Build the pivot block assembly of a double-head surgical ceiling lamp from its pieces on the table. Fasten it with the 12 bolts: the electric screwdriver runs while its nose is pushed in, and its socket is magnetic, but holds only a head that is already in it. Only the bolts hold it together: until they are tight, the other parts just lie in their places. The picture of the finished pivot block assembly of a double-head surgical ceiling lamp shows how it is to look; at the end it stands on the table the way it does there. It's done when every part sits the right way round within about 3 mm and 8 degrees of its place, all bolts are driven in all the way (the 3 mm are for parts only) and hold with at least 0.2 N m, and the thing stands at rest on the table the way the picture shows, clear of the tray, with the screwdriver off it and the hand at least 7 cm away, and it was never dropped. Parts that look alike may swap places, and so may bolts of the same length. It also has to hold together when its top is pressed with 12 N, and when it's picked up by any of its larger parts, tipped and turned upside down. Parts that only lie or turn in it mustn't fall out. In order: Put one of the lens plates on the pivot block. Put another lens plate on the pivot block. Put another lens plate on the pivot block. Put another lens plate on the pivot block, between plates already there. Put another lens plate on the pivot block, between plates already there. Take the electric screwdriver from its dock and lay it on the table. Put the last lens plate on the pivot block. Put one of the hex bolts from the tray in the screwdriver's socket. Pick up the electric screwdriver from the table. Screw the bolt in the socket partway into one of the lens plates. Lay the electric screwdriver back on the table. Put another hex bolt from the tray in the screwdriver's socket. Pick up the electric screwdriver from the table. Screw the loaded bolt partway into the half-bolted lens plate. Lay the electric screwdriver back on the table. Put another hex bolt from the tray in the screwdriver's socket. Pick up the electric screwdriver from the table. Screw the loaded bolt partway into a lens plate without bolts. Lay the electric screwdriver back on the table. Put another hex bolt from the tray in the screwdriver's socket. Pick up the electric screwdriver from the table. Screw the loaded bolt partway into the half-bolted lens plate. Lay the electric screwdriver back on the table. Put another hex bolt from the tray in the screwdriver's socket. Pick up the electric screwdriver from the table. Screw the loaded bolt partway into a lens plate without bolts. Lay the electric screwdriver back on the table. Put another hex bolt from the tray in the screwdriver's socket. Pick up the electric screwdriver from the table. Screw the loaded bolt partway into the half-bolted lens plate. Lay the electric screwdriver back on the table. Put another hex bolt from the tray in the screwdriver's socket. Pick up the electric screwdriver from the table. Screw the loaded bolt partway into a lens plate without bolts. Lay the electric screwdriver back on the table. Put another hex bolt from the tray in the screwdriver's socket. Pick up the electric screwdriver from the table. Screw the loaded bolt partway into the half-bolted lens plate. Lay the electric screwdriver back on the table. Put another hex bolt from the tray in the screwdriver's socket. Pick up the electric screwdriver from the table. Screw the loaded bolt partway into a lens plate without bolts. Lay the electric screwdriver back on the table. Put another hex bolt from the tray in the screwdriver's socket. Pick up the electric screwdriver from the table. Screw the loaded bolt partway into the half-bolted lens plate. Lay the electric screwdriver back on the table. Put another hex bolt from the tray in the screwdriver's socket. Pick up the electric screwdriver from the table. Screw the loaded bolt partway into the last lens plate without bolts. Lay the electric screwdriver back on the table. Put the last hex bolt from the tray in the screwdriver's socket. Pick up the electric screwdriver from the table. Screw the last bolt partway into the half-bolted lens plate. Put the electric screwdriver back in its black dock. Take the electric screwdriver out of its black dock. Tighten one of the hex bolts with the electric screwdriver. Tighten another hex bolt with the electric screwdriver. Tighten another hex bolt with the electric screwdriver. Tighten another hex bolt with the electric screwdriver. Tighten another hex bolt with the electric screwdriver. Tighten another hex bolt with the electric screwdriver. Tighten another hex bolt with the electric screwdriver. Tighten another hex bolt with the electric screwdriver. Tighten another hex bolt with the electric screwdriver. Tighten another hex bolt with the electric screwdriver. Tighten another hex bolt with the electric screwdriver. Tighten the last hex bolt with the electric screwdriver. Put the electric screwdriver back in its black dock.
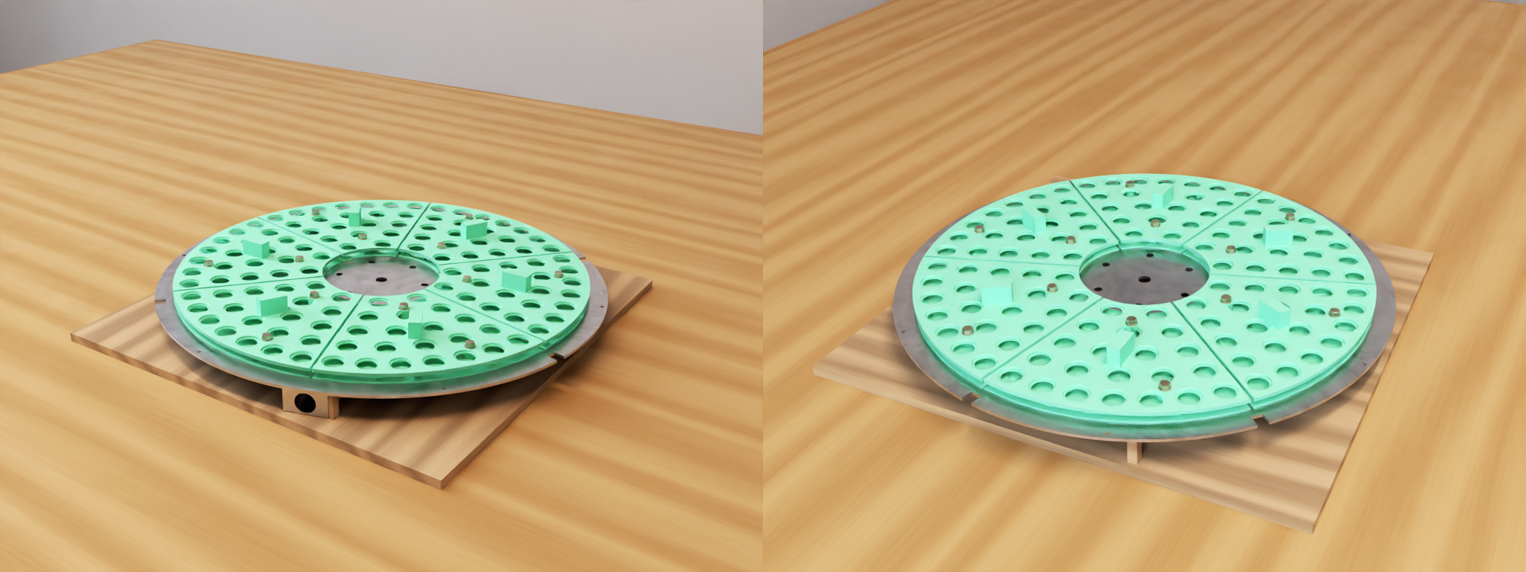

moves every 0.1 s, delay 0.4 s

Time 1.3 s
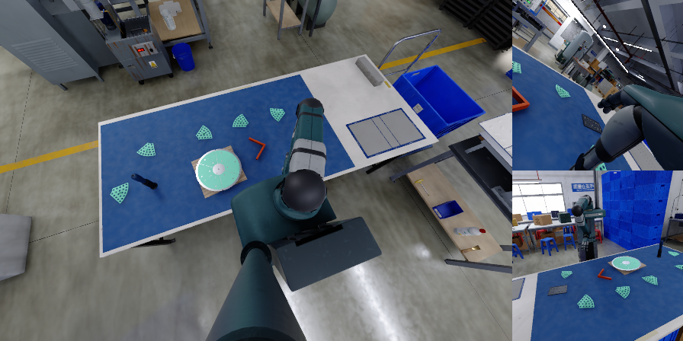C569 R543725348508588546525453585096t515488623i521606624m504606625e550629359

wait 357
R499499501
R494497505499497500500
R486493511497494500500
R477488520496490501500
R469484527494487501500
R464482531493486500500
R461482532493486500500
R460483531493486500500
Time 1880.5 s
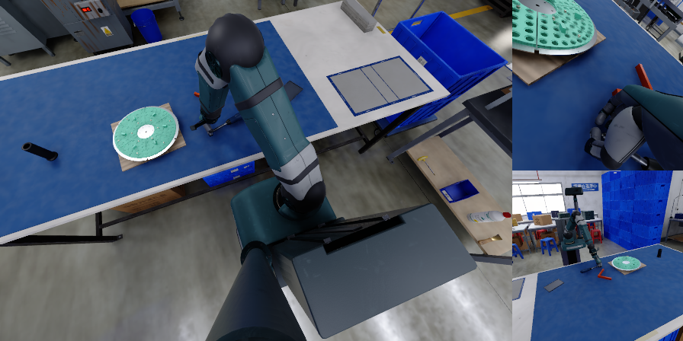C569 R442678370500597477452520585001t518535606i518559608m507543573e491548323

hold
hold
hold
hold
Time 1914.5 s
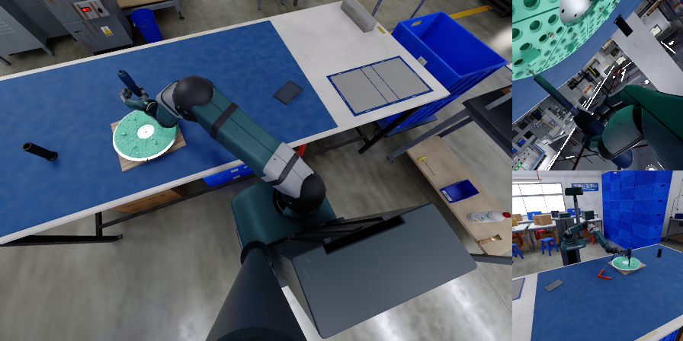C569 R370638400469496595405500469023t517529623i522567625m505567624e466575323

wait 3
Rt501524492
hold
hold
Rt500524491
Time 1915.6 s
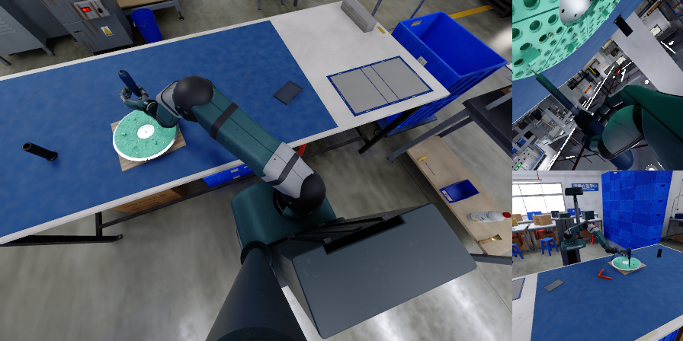C569 R370638400469496595405500469023t517529624i520567625m504567624e466575323

hold
hold
hold
hold
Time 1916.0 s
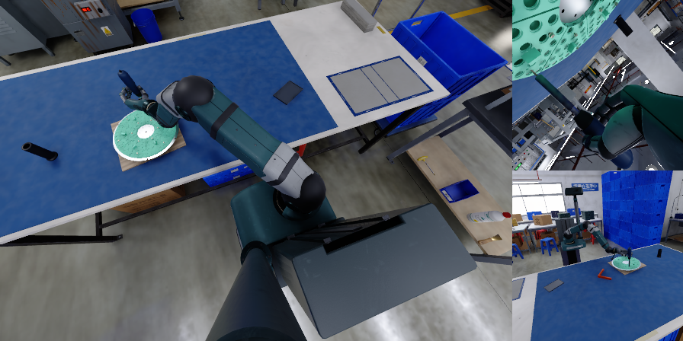C569 R370638400469496595405500469023t516529623i521567625m504568625e466575323

hold
R502499500
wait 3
Rt500523492
hold
hold
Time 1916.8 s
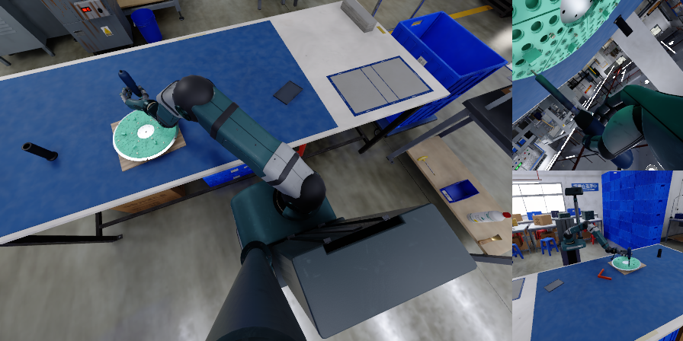C569 R370639400469496595405500469023t516529623i521567625m504568625e466575323

hold
hold
hold
Rm500492497
hold
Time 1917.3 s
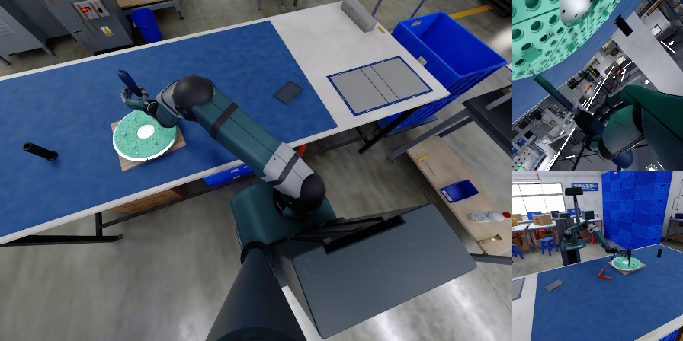C569 R370638400469496595405500469023t516529623i521567625m504568625e466575323

hold
hold
hold
hold
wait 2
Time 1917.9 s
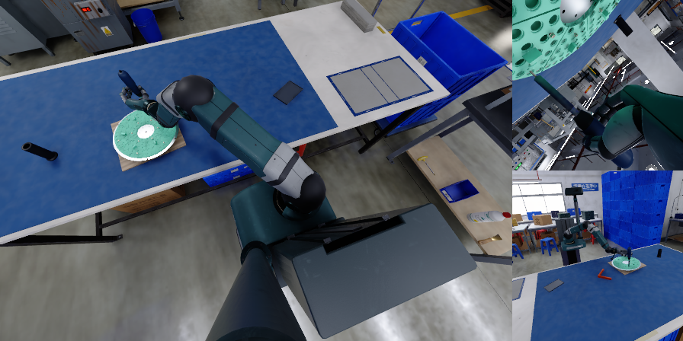C569 R370638400469496595405500469023t516529623i521567625m504568624e466575323

R501500500
hold
hold
hold
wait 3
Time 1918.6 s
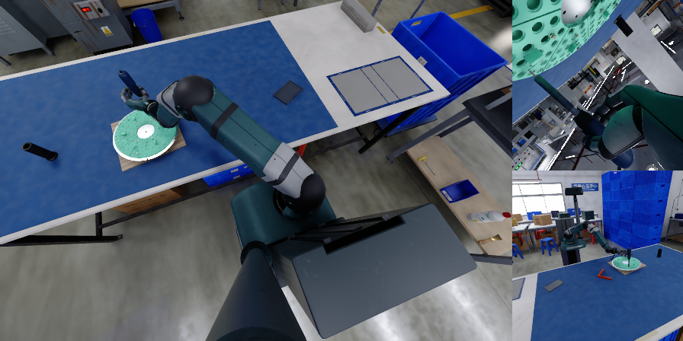C569 R370639400469496595405500469023t516529623i521567625m504568624e466575323

hold
hold
hold
hold
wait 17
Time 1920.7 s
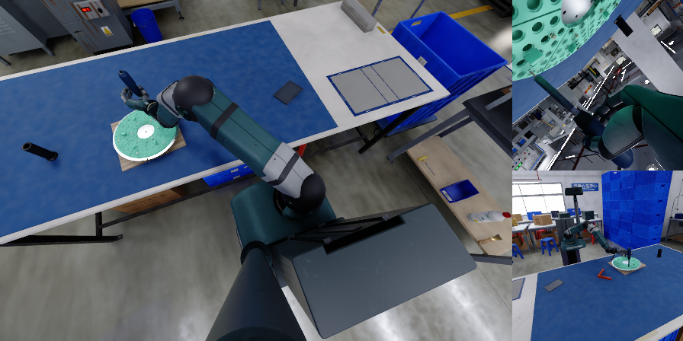C569 R370639400469496595405500469023t516529623i521567625m504568624e466575323

hold
hold
hold
hold
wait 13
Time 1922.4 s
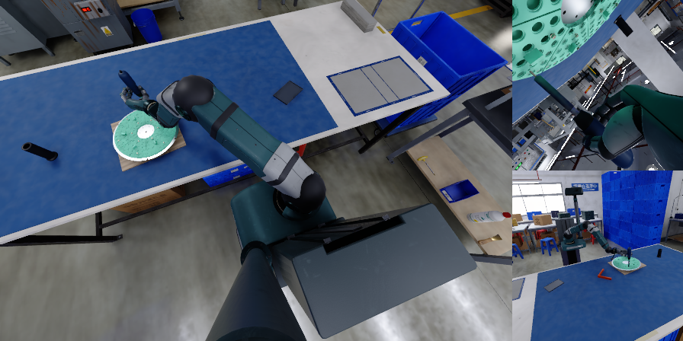C569 R370639400469496595405500469023t516529623i521567625m504568624e466575323

hold
hold
hold
hold
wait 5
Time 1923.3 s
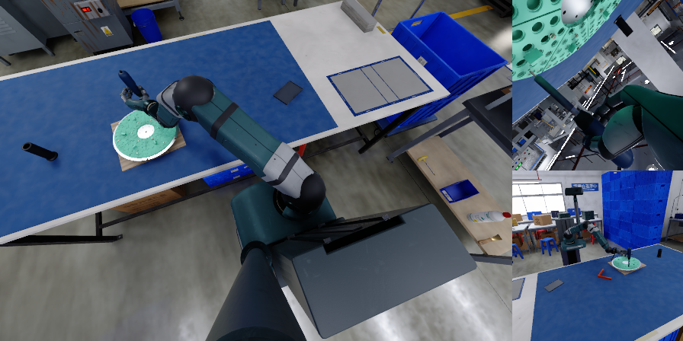C569 R370639400469496595405500469023t516529623i521567625m504568624e466575323

hold
hold
hold
hold
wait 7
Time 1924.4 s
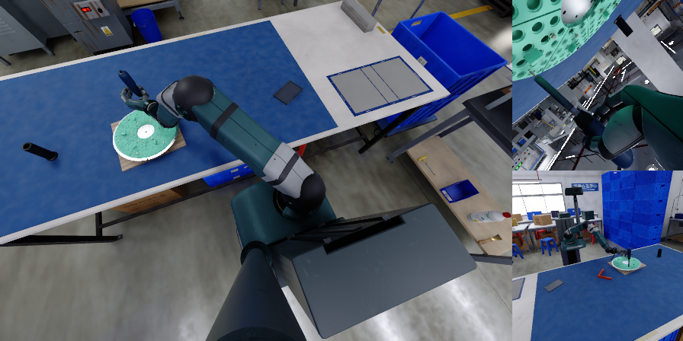C569 R370639400469496595405500469023t516529623i521567625m504568624e466575323

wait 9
R501499499
R501499498
hold
hold
hold
R500499500
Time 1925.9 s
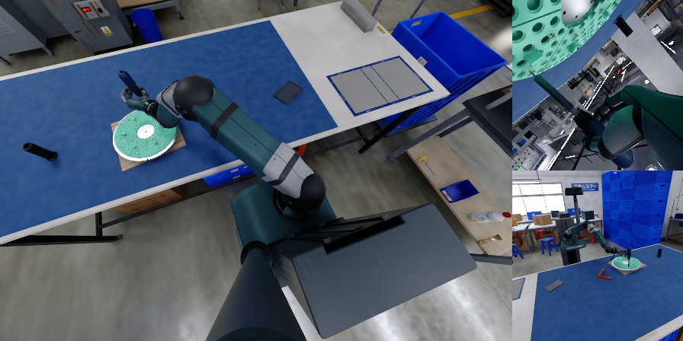C569 R370639400469496595405500469023t516529623i521567625m504568624e466575323

hold
hold
hold
hold
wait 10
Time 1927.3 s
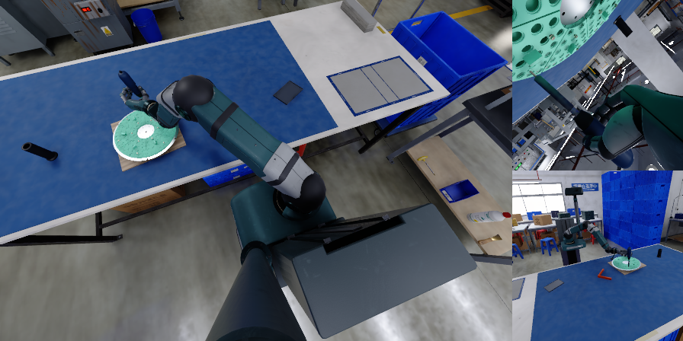C569 R370639400469496595405500469023t516529623i521567625m504568624e466574323

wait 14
Ri500482494
hold
hold
Ri499483494
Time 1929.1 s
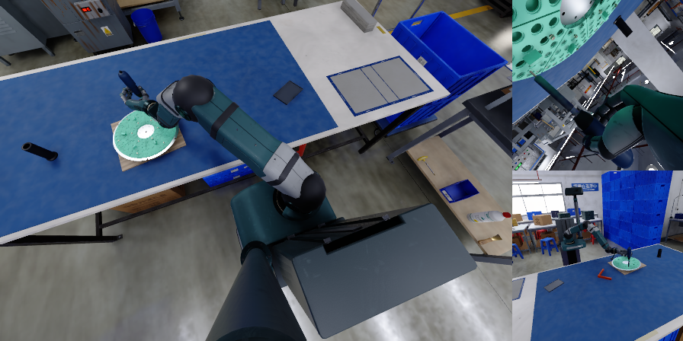C569 R370639400469496595405500469023t516529623i521567625m504568624e466574323

hold
hold
hold
hold
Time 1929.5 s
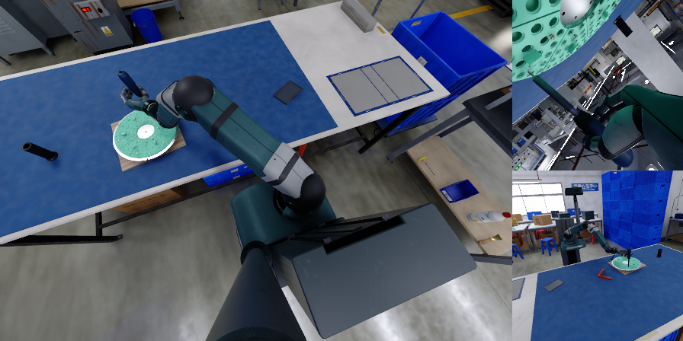C569 R370639400469496595405500469023t516529623i522567625m504568624e466574323

hold
hold
hold
hold
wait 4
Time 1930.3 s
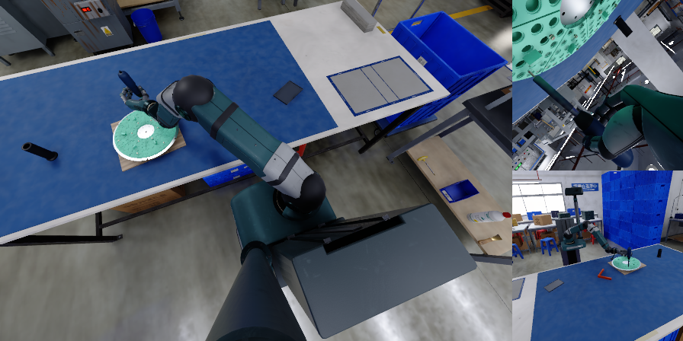C569 R370639400469496595405500469023t516529623i521567625m504568624e466574323

hold
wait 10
Rt501524492
hold
hold
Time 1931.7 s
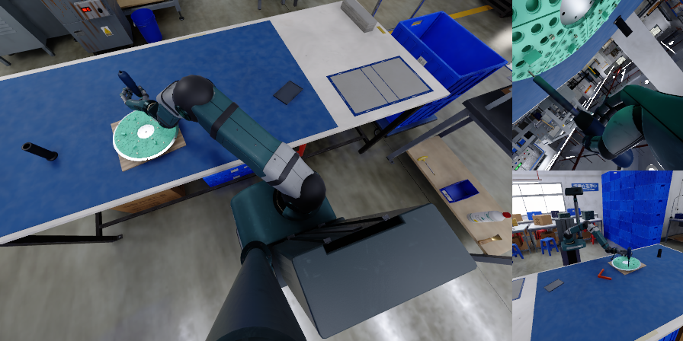C569 R370639400469496595405500469023t516529623i521567625m504568624e466574323

hold
hold
hold
hold
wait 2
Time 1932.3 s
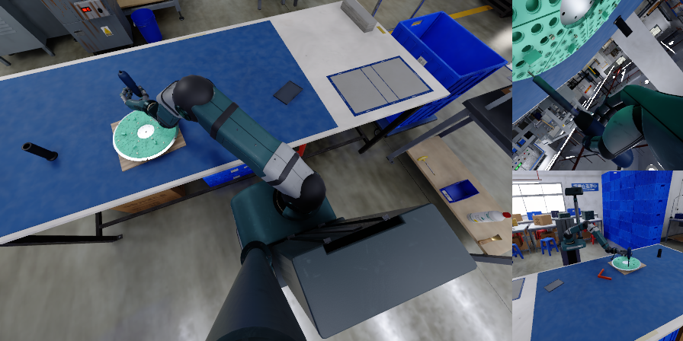C569 R370639400469496595405500469024t515528624i521567625m504567624e466574323

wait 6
Rt502524491
hold
hold
hold
hold
hold
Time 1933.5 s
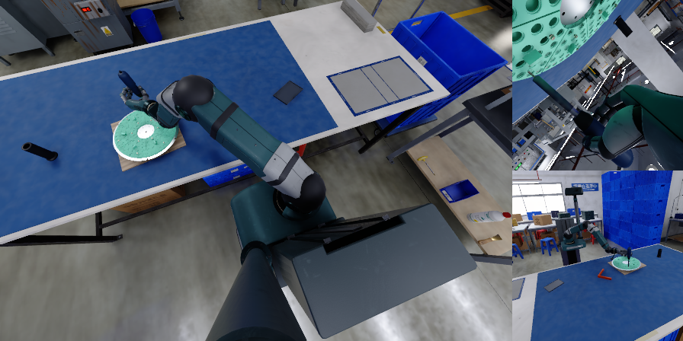C569 R370639400469496595405500469024t516529624i521567625m504567624e466574323

hold
hold
hold
hold
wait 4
